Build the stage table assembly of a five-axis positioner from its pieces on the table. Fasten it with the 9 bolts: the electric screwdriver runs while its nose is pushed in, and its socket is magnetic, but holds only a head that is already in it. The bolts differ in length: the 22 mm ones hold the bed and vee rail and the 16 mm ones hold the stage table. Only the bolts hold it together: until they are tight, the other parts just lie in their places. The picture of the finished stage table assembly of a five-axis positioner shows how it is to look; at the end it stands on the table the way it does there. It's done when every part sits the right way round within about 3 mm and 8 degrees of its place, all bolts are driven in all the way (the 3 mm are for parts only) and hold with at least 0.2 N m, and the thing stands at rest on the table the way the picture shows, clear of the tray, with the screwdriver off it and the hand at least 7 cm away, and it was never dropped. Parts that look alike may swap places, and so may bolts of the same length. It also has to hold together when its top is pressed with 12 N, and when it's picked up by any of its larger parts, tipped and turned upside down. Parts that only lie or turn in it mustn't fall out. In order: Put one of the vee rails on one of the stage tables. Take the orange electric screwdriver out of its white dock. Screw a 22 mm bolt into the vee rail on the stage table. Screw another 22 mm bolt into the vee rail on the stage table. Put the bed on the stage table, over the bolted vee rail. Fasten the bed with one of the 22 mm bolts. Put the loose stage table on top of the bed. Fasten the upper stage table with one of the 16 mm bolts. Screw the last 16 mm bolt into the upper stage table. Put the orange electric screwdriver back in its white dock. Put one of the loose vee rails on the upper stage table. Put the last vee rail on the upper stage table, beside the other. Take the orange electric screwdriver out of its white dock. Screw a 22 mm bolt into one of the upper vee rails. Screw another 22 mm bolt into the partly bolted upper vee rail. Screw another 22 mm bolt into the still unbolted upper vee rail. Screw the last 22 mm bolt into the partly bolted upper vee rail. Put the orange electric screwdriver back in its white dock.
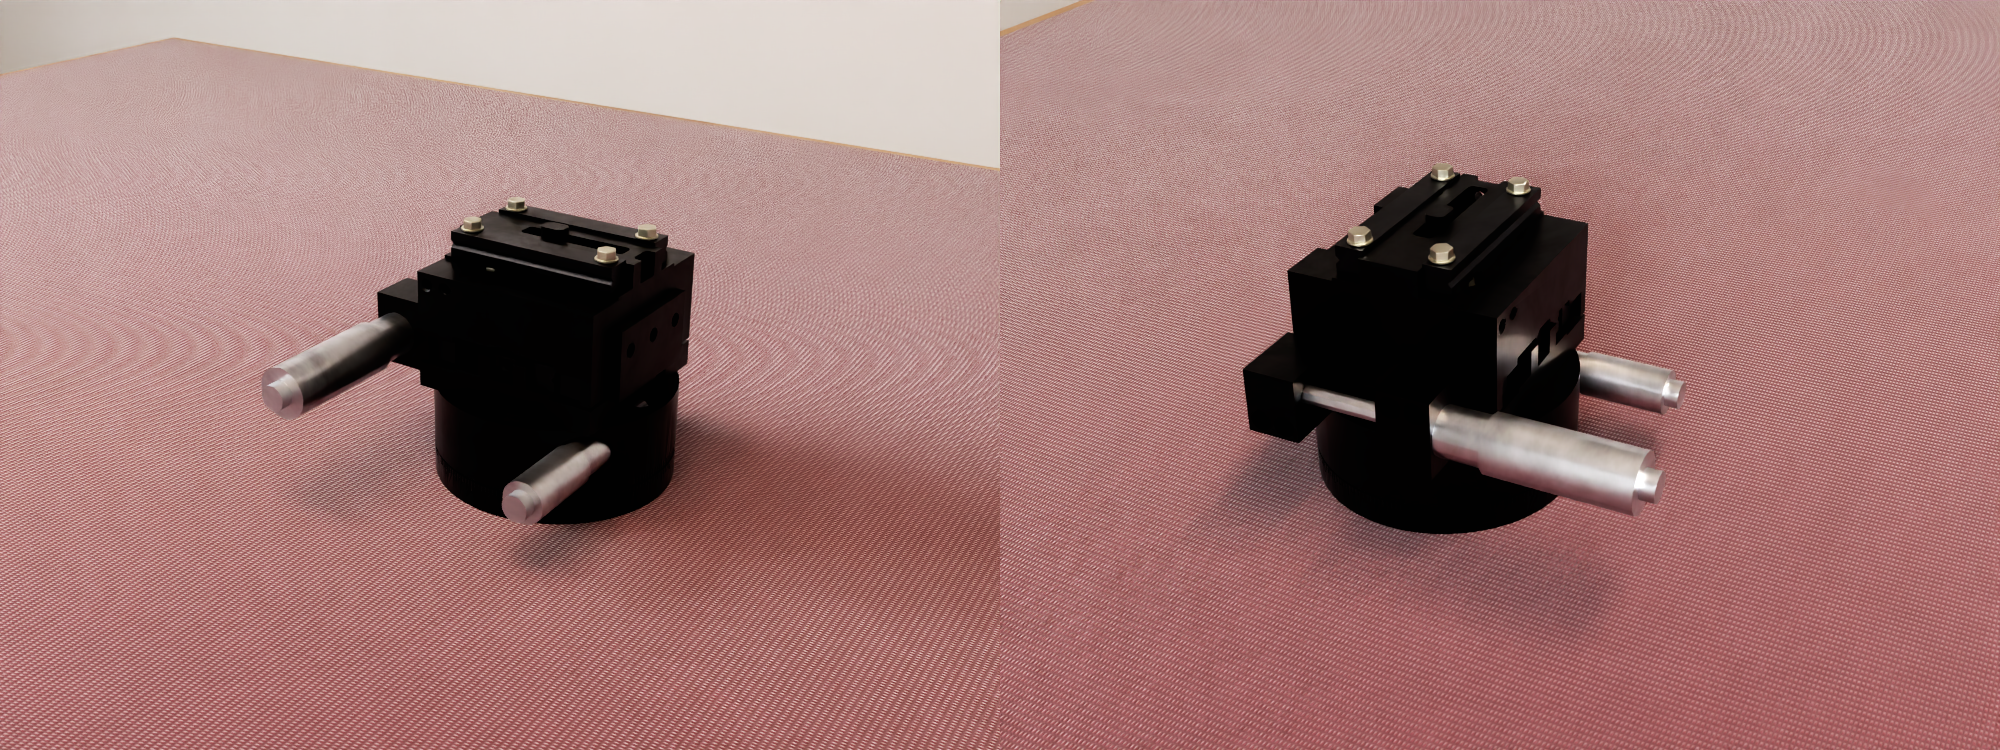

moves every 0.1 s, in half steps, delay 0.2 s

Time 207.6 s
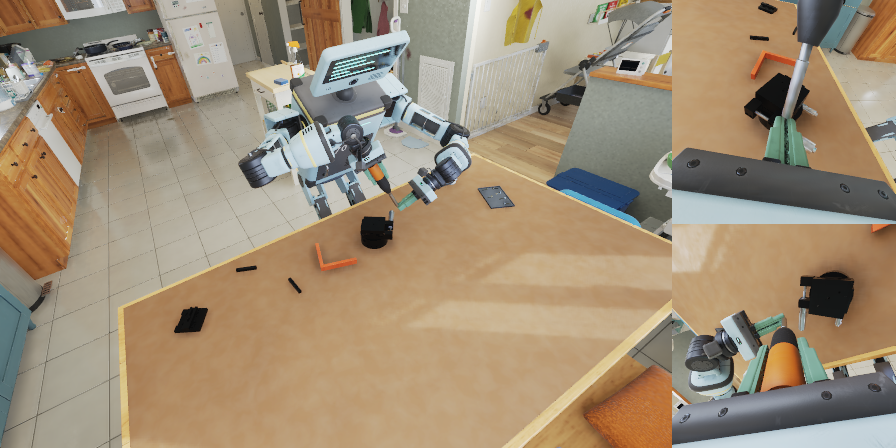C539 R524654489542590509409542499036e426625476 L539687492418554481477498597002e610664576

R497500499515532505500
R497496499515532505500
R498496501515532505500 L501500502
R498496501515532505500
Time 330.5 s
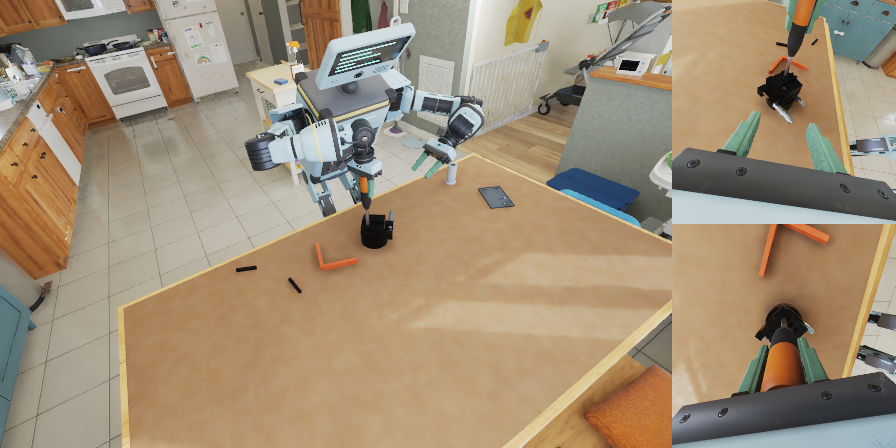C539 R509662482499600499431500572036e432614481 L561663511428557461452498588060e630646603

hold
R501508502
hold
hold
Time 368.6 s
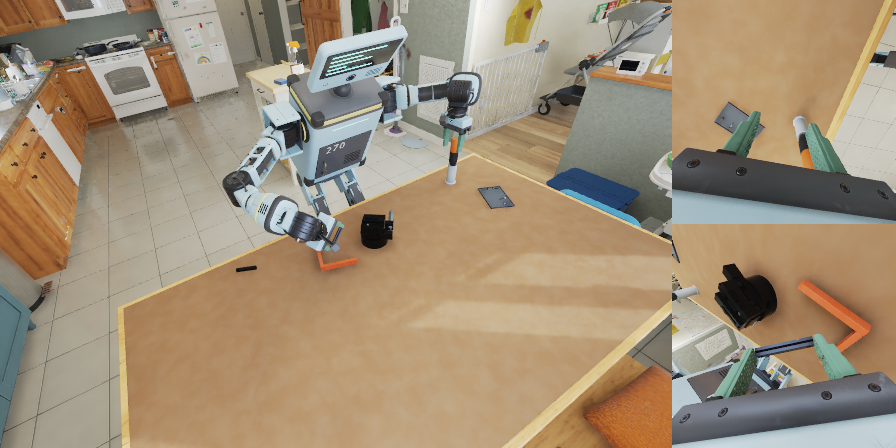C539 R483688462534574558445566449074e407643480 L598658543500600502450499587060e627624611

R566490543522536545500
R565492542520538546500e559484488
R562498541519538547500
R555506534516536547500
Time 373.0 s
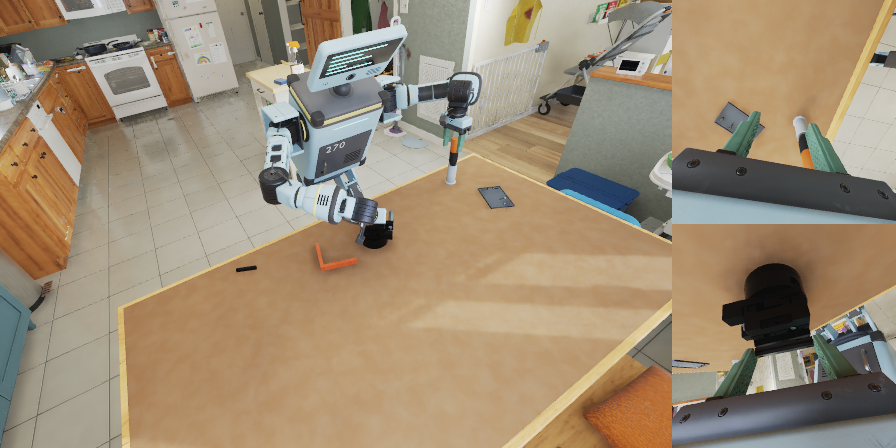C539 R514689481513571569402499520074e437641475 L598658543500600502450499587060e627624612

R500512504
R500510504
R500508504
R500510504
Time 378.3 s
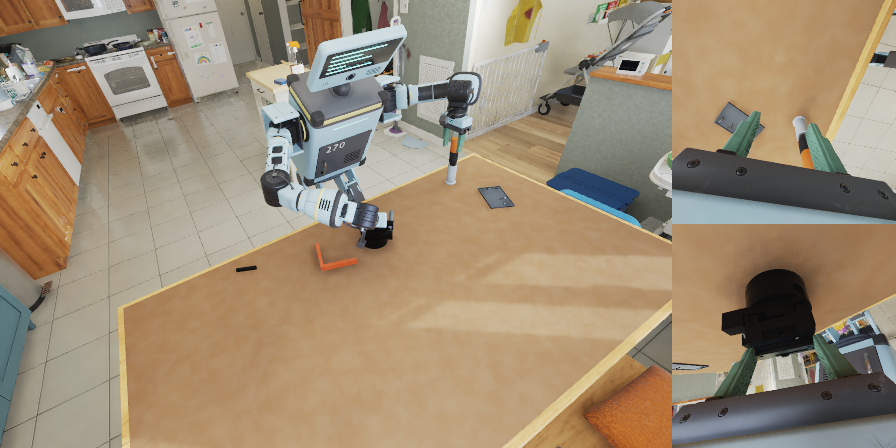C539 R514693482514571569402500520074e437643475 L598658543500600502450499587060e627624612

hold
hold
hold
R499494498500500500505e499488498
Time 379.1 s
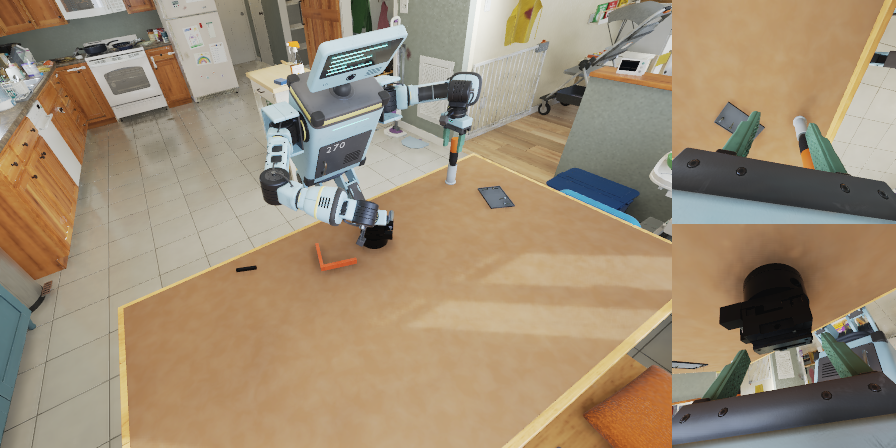C539 R514690482513571569402499519093e437641475 L598658543500600502450499587060e627624612

R402484480477494498500
R396500479480494499500e405480516
R394510480481494500500
R393514481482494502500
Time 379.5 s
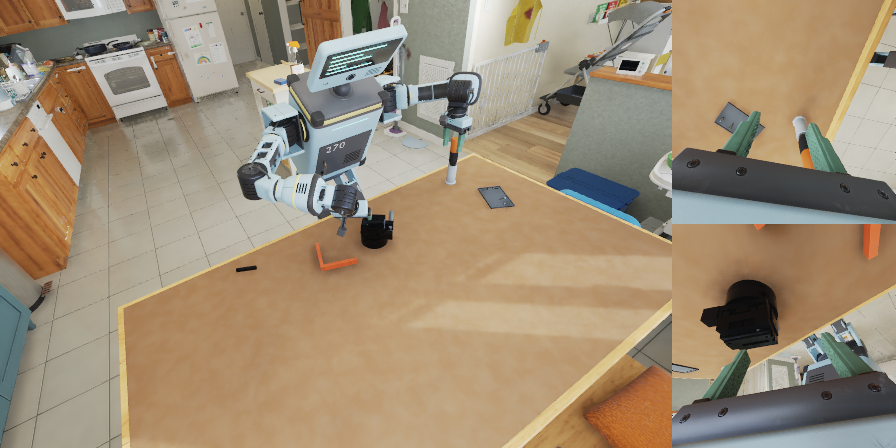C539 R496684479512581558401503515093e421635476 L598658543500600502450499587060e627624612

R391520482482494502500
R394522483482494502500
R394524483484494501500
R394524483484494501500
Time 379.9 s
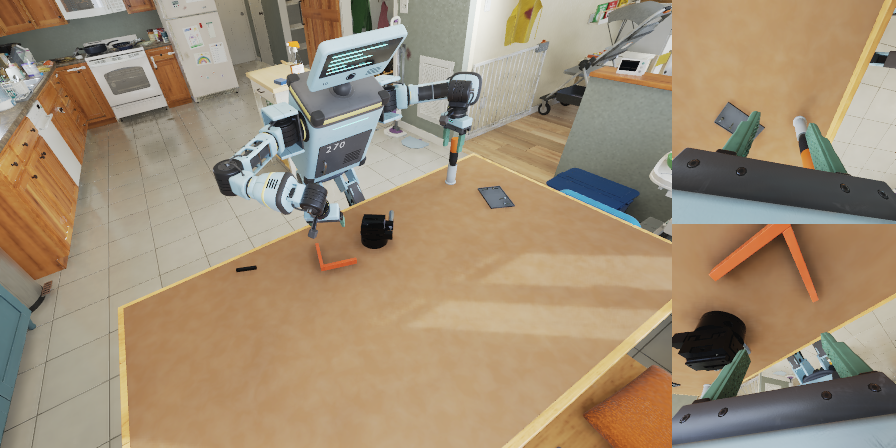C539 R472688474509588546401505510093e400633482 L598658543500600502450499587060e627624612

R393524481482496502500
R395524482482496502500
R397526481484494501500
R397526481484494501500
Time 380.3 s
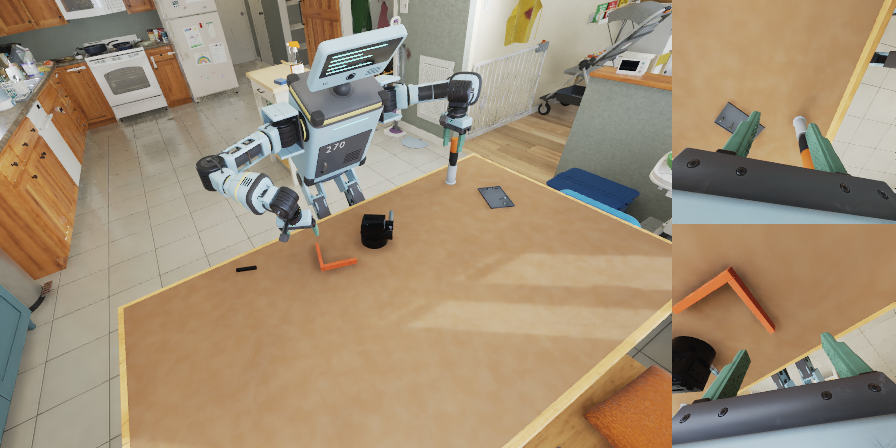C539 R448693470507594534400505506093e382633493 L598658543500600502450499587060e627624612

R398526482482494502500
R399526484481494503500
R399528484482494505500
R399530484483494504500e461500558
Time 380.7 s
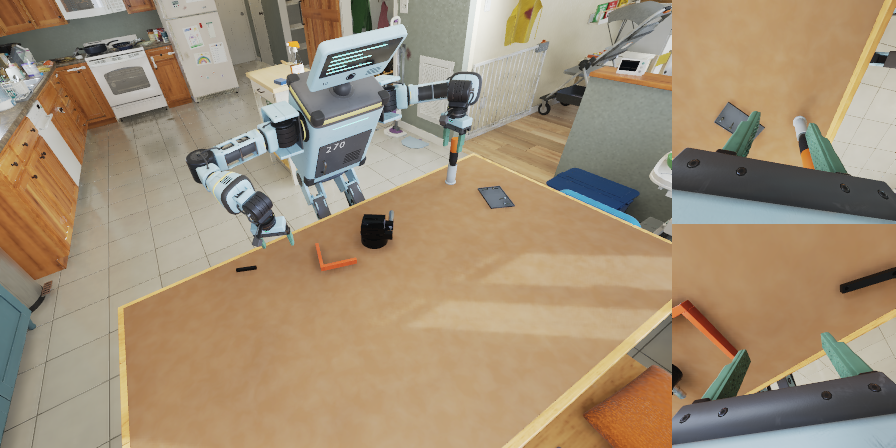C539 R425699466505598521400505501093e369633506 L598658543500600502450499587060e627624612

R401532483481494503500
R408532483481494503500
R431530485482494502500e480498539
R456526490485494503500 Le499494503
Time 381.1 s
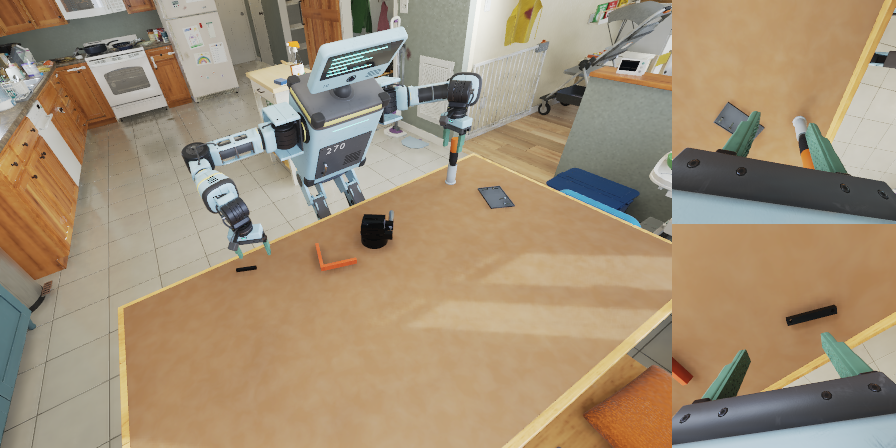C539 R403706463502600507400502495093e361632519 L598658543500600502450499587060e627625611

R480512494e494502513
R493504500
hold
hold
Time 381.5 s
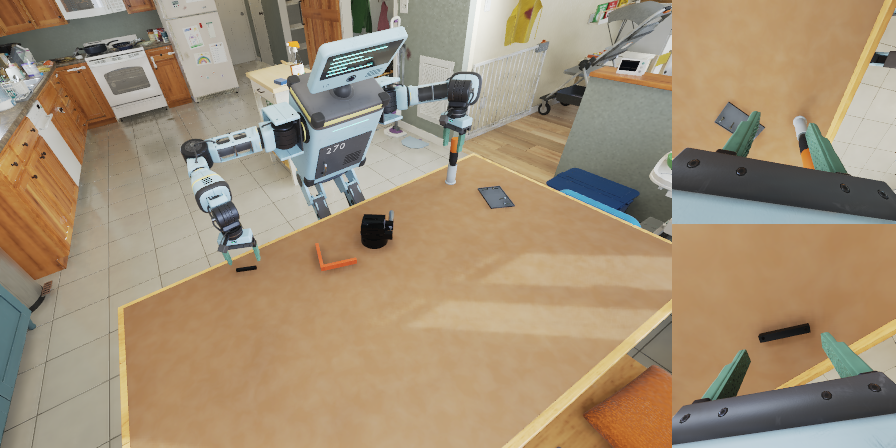C539 R394710461501600499400501492093e358631525 L598658543500600502450498587060e627624612

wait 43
R500502500
R501514497
R500532496
R498538497
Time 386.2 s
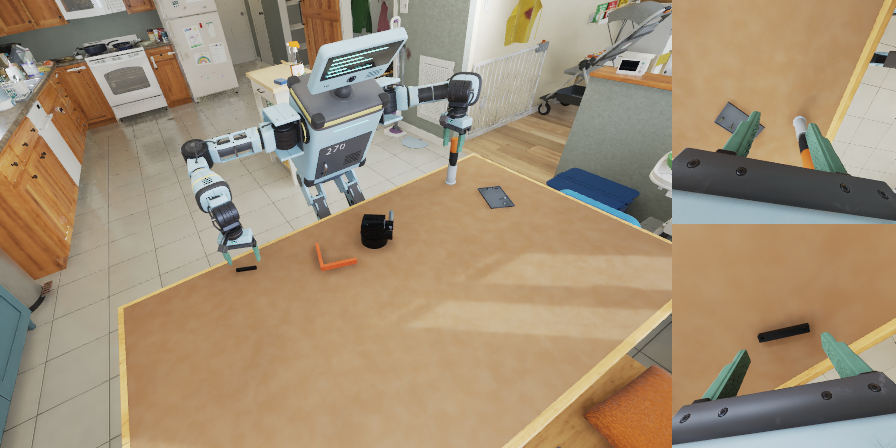C539 R394710461501600499400501492093e358632525 L598658543500600502450499587060e627625611

R498532497
R499520498
hold
hold
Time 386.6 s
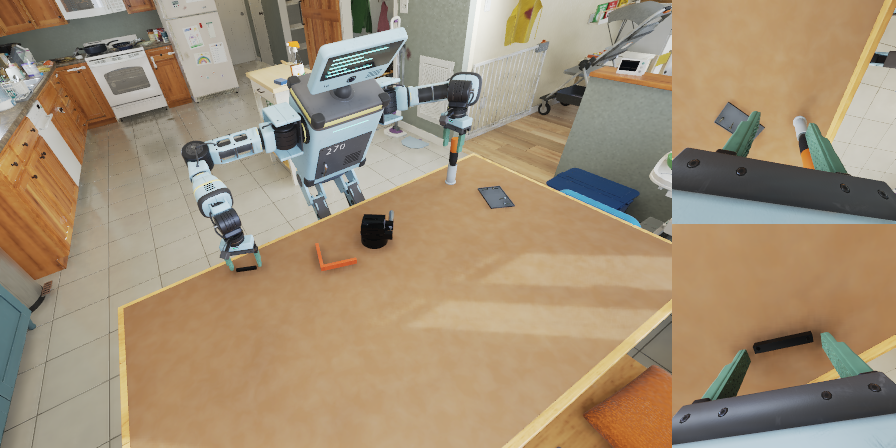C539 R394717460501600499400501492093e359632522 L598658543500600502450499587060e627625611

R500500500498500501460
R500500500498498501460
R501500502500498500460
R500500500500500500460
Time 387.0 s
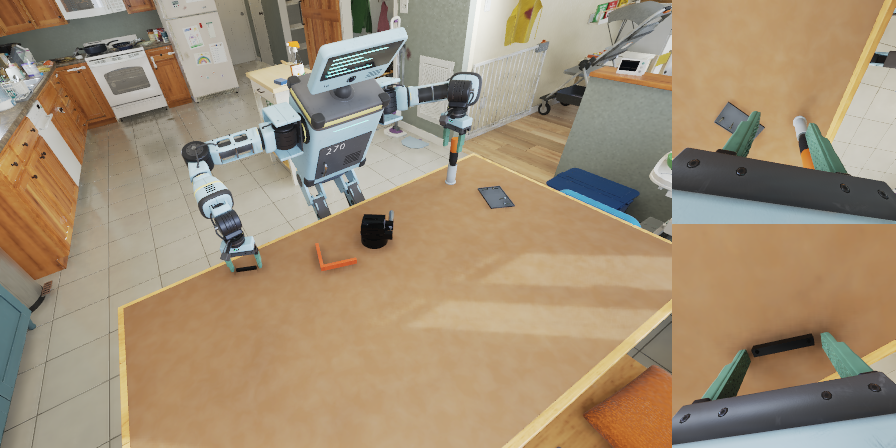C539 R394718460500600499400500492089e359632522 L598658543500600502450499587060e627625611

R500498500500502500490
R500490500500500500490
R500480500500500500490
R500474500
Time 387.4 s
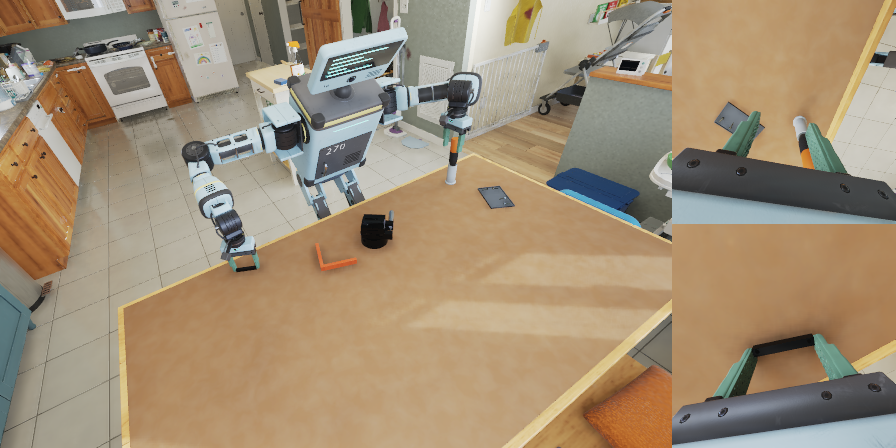C539 R394718460500600499400500492074e359632522 L598658543500600502450499587060e627625611

R502476499
R502484499
hold
hold
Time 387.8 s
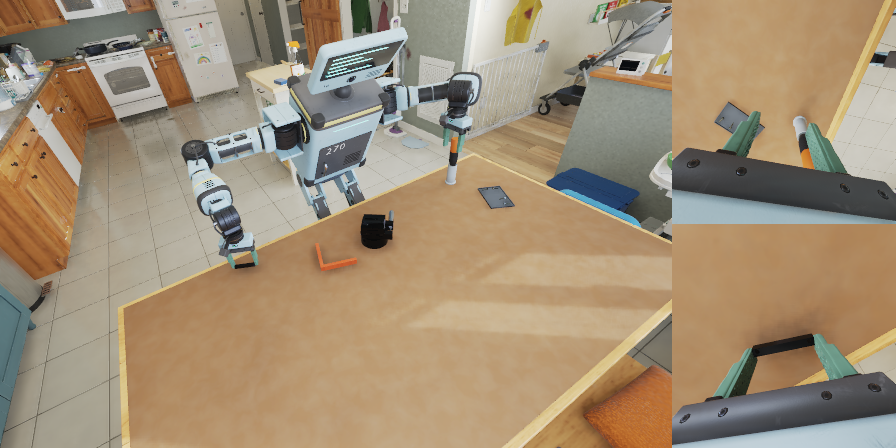C539 R394713460500600499400500492074e358632524 L598658543500600502450499587060e627625611

hold
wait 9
R502498499
R515488497500502500500
R532474498500504500500
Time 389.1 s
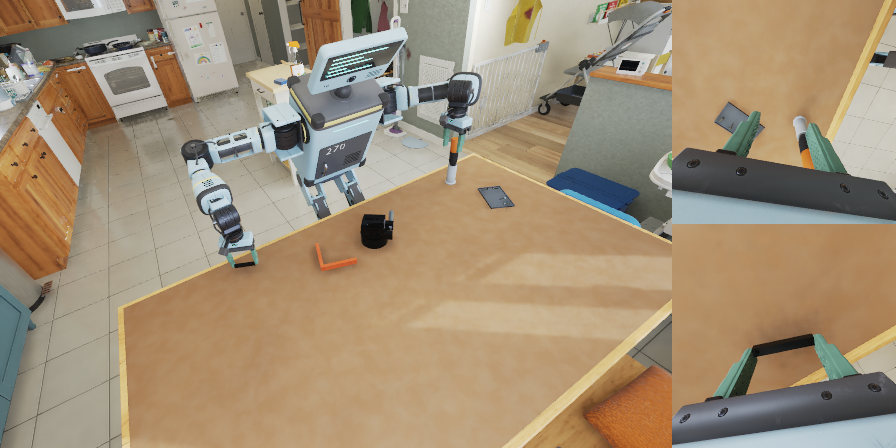C539 R394713460500600499400500492074e358632524 L598658543500600502450499587060e627625611

R554464496500508500500
R569460493500510500500
R580458491502510499500
R584458491502512499500
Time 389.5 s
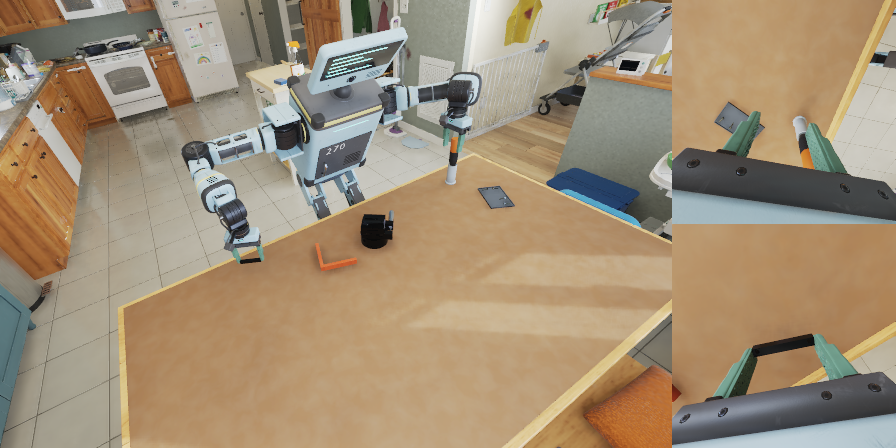C539 R403707459500600499400500496074e360632521 L598658543500600502450499587060e627625611

R586458492500512500500
R588458493500510500500
R587460494500512500500
R586462492500512500500
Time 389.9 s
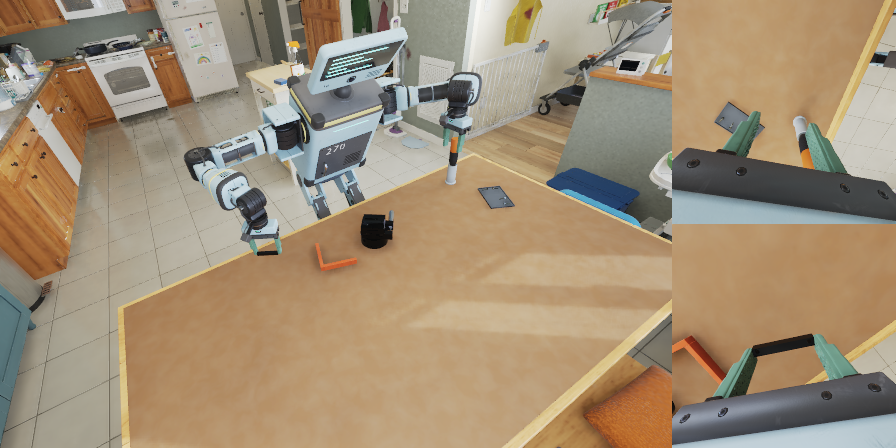C539 R422697457500600499400500505074e365633512 L598658543500600502450499587060e627625611

R583466492500512500500e548496445
R577470491500512500500
R561476492500510500500
R544484495500508500500
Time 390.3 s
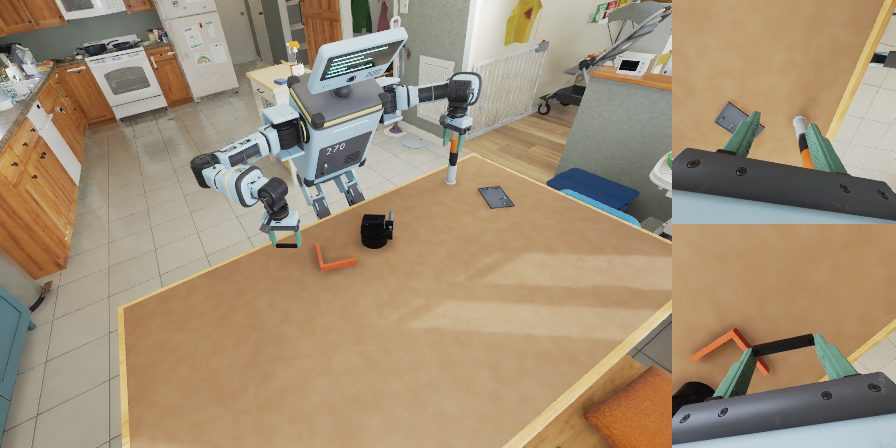C539 R441689456500600499401500514074e375634499 L598658543500600502450499587060e627625611

R524490496499506498500
hold
hold
hold
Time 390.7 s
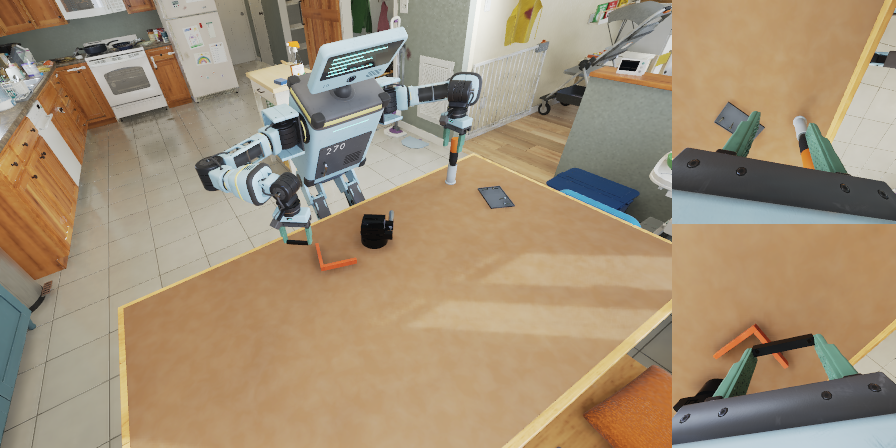C539 R449686455500600499402500520074e382634493 L598658543500600502450499587060e627625612

hold
B500502500
B500505500
B500509500
B500513499
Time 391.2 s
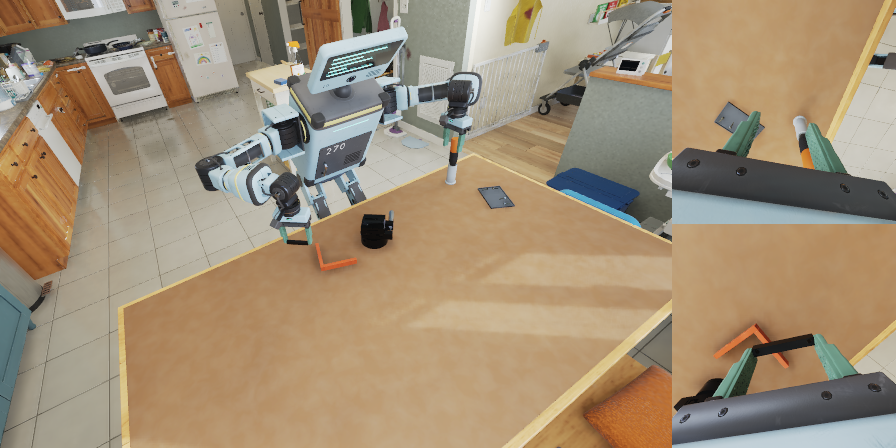C539 R449686455500600499402501520074e382634493 L598658543500600502450499587060e627625612

B500517499
B501521499
B501524500
B501527499
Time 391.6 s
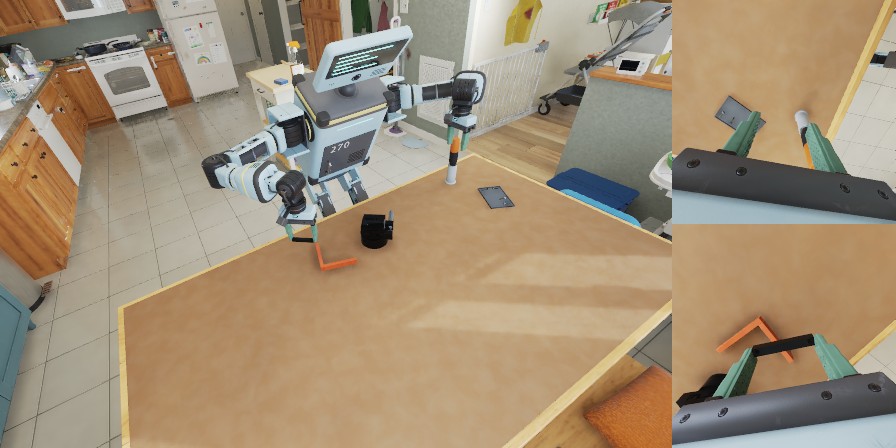C539 R454686458500600499402501520074e387634496 L603658546500600502451499587060e632625614

B500530499
B500532499
B501533499
B501535499
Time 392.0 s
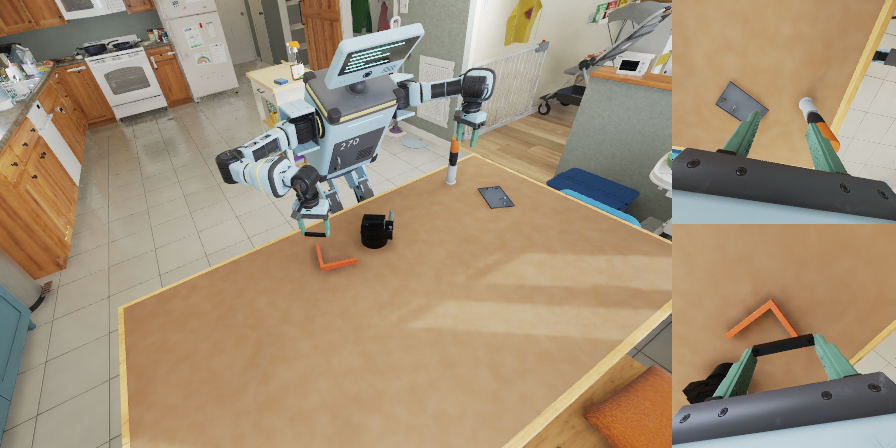C539 R465686464500600499402500520074e397634502 L614658551500600502451499587060e642625619

B501537499
B500538499
B500538498
B501537498
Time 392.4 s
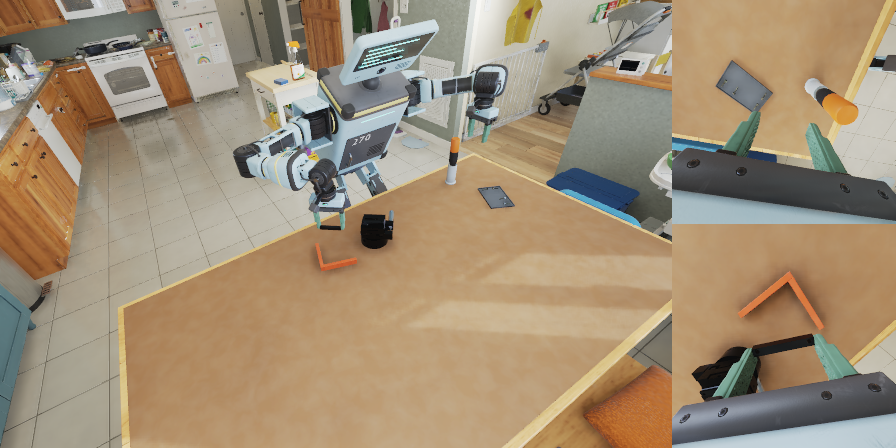C539 R479686472500600499402500520074e410634510 L628658558500600502451499587060e656625626

B501536499
B501535499
B501533499
B500531499
